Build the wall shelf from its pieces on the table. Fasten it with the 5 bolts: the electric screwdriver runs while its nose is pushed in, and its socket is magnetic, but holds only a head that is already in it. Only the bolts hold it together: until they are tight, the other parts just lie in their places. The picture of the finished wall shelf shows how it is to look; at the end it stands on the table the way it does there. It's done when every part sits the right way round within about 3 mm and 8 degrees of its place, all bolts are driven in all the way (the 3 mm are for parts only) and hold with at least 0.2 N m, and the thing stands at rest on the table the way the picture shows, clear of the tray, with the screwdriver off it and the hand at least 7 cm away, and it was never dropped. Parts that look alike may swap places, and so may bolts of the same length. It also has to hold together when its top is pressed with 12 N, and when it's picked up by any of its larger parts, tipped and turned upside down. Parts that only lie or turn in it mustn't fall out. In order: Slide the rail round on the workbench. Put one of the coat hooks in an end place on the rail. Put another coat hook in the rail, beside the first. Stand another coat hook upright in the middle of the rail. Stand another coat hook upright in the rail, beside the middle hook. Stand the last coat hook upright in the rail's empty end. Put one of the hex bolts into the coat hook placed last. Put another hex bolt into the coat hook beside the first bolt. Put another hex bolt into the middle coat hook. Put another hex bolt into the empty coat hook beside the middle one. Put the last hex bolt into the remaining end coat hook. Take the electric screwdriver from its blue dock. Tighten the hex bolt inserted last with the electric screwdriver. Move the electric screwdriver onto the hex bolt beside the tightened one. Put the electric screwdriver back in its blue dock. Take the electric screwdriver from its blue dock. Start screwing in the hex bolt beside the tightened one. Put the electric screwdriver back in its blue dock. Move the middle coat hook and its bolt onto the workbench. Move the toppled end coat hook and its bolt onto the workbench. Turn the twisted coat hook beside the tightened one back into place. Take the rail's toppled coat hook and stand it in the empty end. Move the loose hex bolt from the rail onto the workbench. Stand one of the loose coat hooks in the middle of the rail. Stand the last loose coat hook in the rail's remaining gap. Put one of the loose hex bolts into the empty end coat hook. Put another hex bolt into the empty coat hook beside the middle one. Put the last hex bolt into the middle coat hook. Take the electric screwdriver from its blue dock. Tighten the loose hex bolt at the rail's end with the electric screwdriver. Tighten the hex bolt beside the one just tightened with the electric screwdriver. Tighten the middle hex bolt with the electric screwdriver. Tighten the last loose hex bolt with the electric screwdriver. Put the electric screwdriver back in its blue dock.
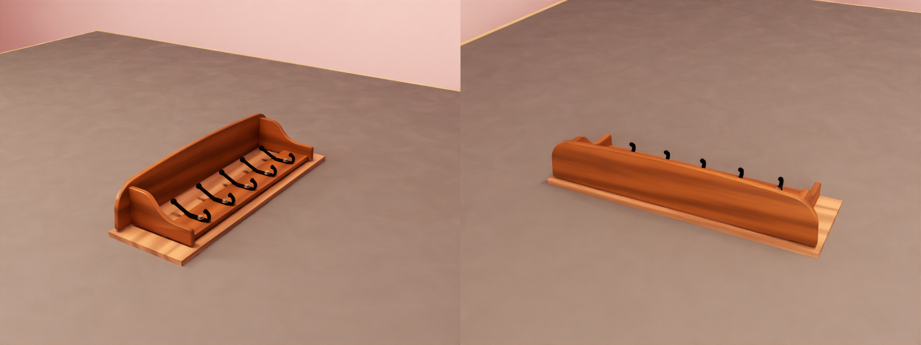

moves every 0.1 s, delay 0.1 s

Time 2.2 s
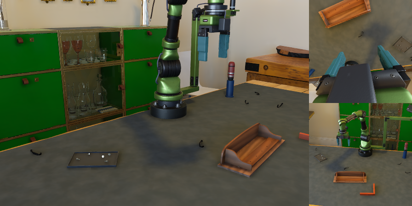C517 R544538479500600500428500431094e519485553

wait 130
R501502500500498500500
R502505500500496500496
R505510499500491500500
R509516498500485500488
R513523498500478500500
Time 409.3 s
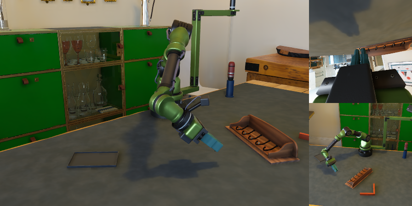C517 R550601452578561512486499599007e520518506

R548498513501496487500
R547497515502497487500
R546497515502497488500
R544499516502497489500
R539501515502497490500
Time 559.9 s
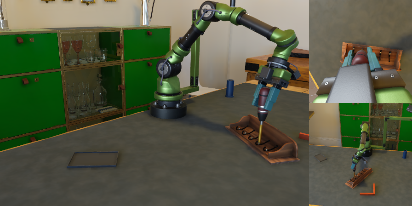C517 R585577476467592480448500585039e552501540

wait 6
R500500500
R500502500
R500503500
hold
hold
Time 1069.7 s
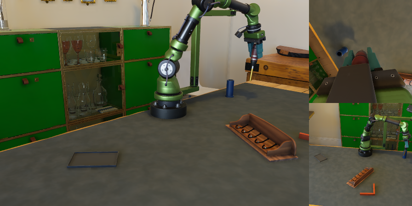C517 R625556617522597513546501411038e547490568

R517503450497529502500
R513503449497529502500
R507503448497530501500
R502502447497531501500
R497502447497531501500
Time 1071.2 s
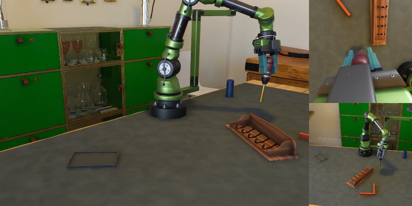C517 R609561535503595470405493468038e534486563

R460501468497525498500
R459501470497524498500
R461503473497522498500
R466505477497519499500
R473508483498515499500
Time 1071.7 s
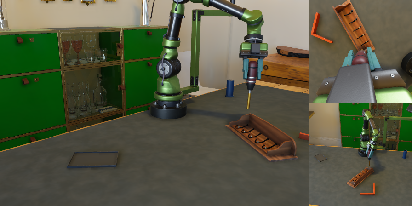C517 R587562517493594466401498514038e524483565

R479511488498511499500
R486513492499507499500
R493515496500504500500
R497514499500502500500
R499512500
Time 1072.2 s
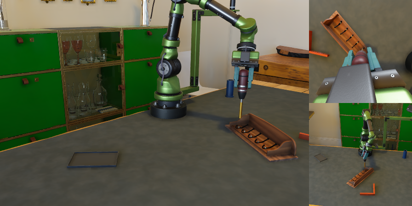C517 R579569512489593465404499529038e523483565

R500509500
R500505500
R500502501
hold
hold
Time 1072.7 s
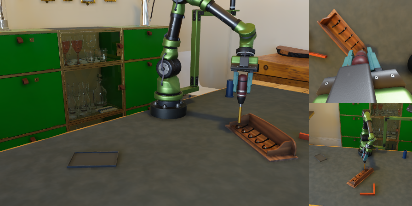C517 R578574512488593465405499530038e524483564

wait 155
R500500500
R500502500
R500505500
R500507500
R500506500
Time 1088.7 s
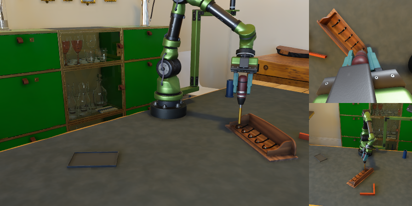C517 R578575512489593465405499530038e525484564

R500504500
R500502500
hold
hold
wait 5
R500499501500498500500
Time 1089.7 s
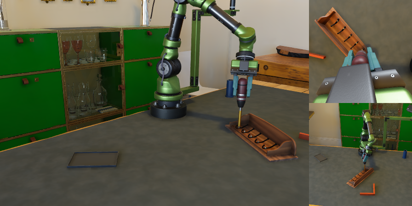C517 R578577512489593465405499530038e526484563

R500499501500496500500
R500499501500497500500
hold
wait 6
R500501500
R500503500
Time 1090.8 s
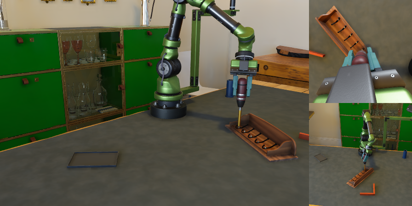C517 R578577512490593465403499526038e525484563

R500504500
R500505500
R499506501
R499505501
R499505501
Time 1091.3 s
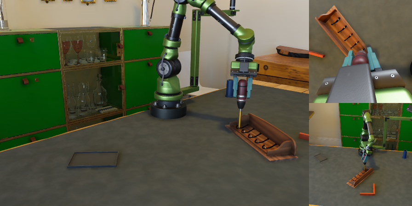C517 R579579512490593464403500526038e526484563

hold
hold
hold
hold
hold
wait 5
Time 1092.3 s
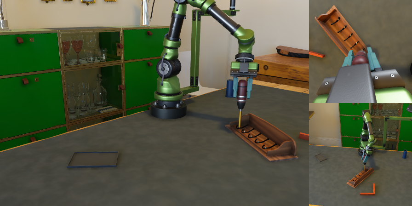C517 R579579512490593464403500526038e526484563

hold
hold
hold
hold
hold
hold
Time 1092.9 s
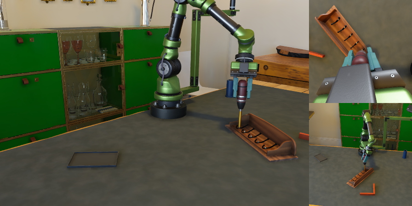C517 R579579512490593464403500526038e526484563

hold
hold
hold
hold
hold
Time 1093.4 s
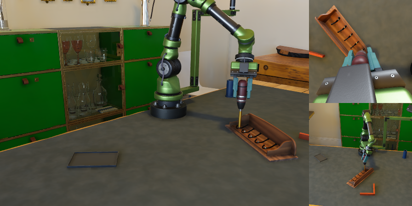C517 R579579512490593464403500526038e526484563

hold
hold
hold
hold
hold
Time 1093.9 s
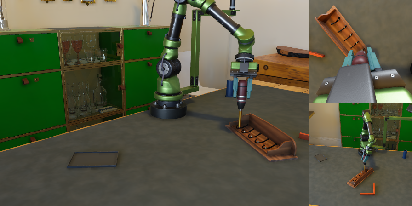C517 R579579512490593464403500526038e526484563

hold
hold
hold
hold
hold
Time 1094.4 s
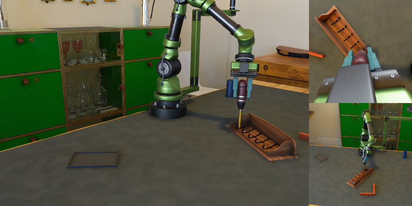C517 R579579512490593464403500526038e526484563

hold
hold
hold
hold
hold
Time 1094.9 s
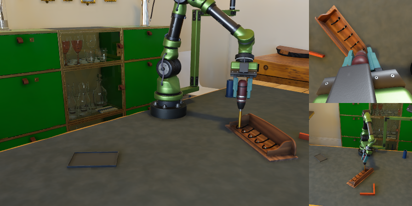C517 R579579512490593464403500526038e526484563

hold
hold
hold
hold
hold
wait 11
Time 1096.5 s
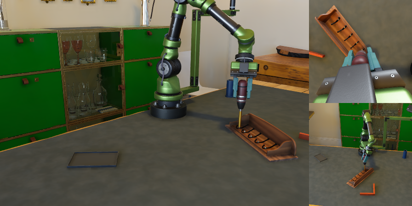C517 R579579512490593464403500526038e526484563

hold
hold
hold
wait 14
R499505501
hold
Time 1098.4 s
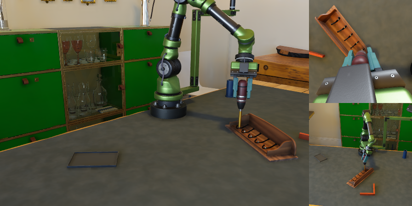C517 R579579512490593464403500526038e526484563

hold
hold
hold
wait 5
R499506501
hold
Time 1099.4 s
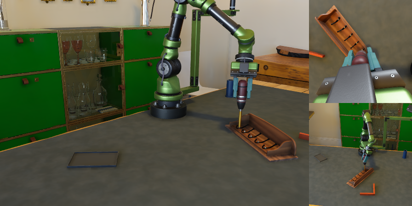C517 R579579512490593464403500526038e526484563

hold
hold
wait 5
R498507501
hold
hold
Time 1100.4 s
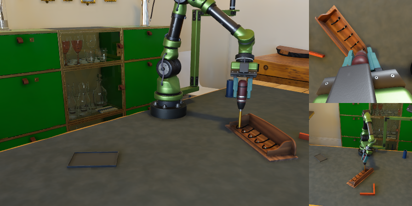C517 R579579512490593464403500526038e526484563

hold
hold
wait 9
R499504501
R499499501
R499497501
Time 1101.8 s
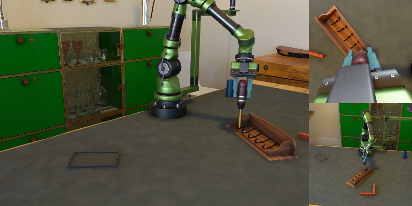C517 R579579512490593464403500526038e526484563

hold
R499500501
R499499501
R499498500
R500497500
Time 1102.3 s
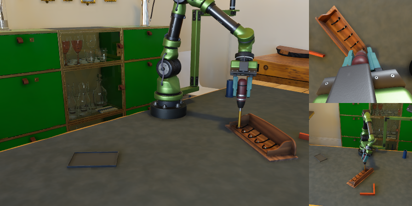C517 R578578512490593465403500526038e525484563

hold
hold
hold
hold
hold
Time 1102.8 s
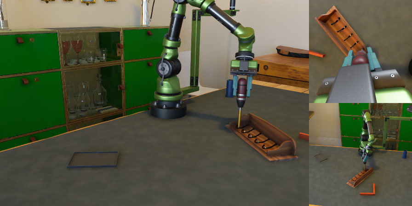C517 R578577512490593465403499526038e525484563

hold
hold
hold
hold
hold
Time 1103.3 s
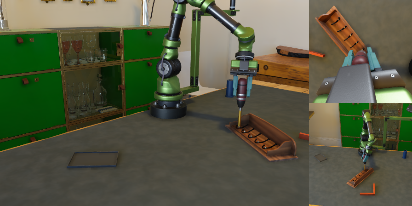C517 R579577512490593465403499526038e525484563

hold
R500497500
R500495500
R500493500
R500493500
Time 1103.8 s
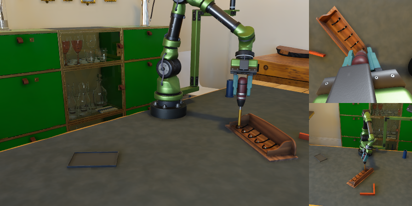C517 R579576512490593465403499526038e525484563

R500494500
R500495500
R500496500
hold
hold
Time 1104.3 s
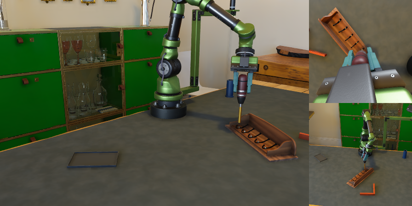C517 R579574512490593465403499526038e524483564

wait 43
R500500500
R501502500
R502504500
R501505501
R500506501
R500505500
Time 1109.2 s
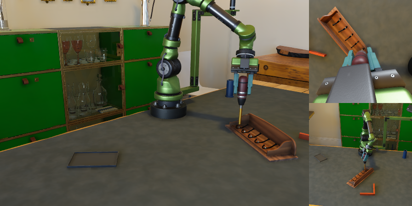C517 R579575512490593465403499526038e525484564

R500503500
hold
hold
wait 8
R500499500500501500500
hold
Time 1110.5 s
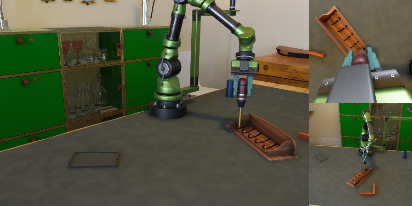C517 R579577512490593465403499526038e525484563

hold
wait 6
R500501500
R500502500
R500502500
hold
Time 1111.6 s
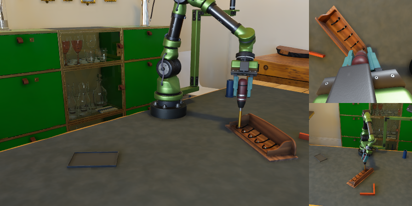C517 R579578512490593465404499527038e526484563

hold
R499500500
R498500500
hold
hold
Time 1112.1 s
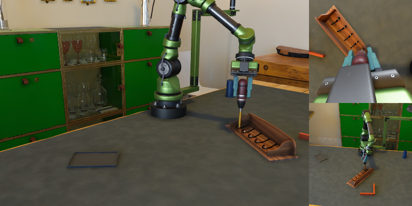C517 R579578512490593465404500527038e526484563

hold
hold
hold
hold
hold
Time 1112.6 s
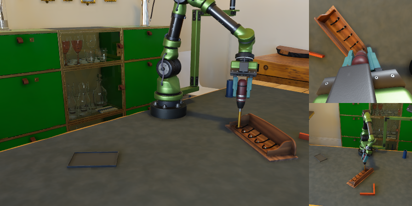C517 R578578512489593465404499527038e526484563

hold
hold
hold
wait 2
R500500500500498500500
R500501500
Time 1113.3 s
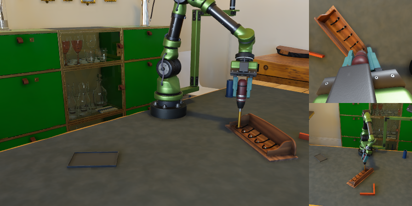C517 R578578512489593465404499527038e526484563

R500503501
R500505501
hold
R500504500
hold
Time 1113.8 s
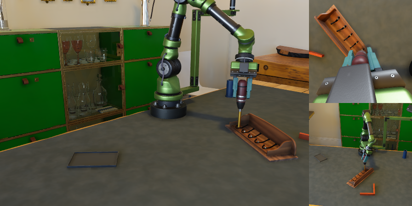C517 R579579512490593465403499525038e526484563

hold
hold
hold
hold
hold
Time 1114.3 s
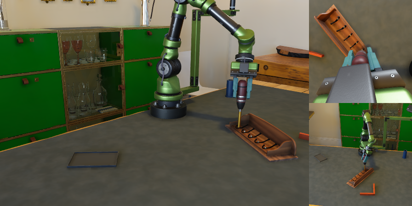C517 R579579512490593465403499525038e526484563

hold
hold
hold
hold
hold
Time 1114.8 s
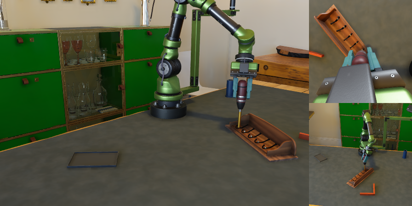C517 R579579512490593465403499525038e526484563

hold
hold
hold
hold
hold
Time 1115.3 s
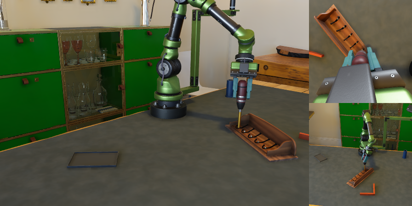C517 R579579512490593465403499525038e526484563

hold
hold
hold
hold
hold
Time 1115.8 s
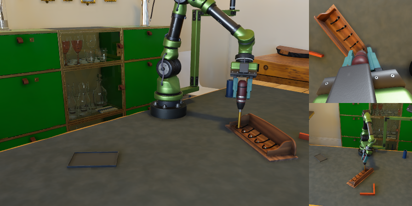C517 R579579512490593465403499525038e526484563

hold
hold
hold
hold
hold
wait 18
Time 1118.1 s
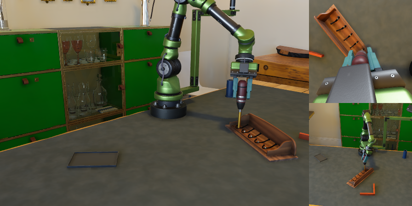C517 R579579512490593465403499525038e526484563

hold
hold
hold
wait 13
R499503500
R499504500
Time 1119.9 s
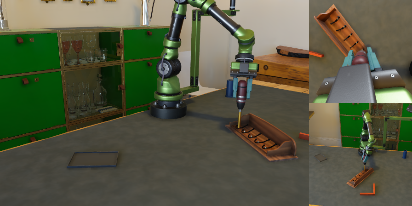C517 R579579512490593465403499525038e526484563

R499505500
hold
hold
hold
hold
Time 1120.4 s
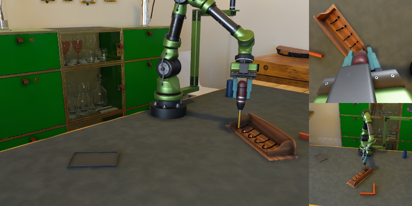C517 R579580512490593465403499525038e526484563

hold
hold
R500504501
hold
hold
